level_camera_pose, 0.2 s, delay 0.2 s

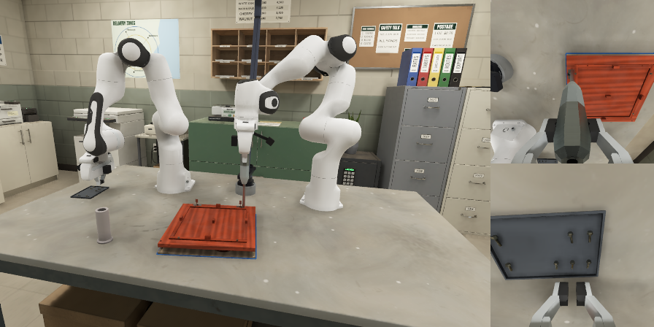R -679 448 1286, 0 100 0, 14 0 99, 9. L 6 252 1048, 0 100 -1, -3 -1 -100, 34. Camera 494, 1 25 97, 100 -3 0
R330612572500600500514500599009 L502563512500600499497499400034

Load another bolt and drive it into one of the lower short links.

R330612572500600500514500599010 L502564512500600499497499400000
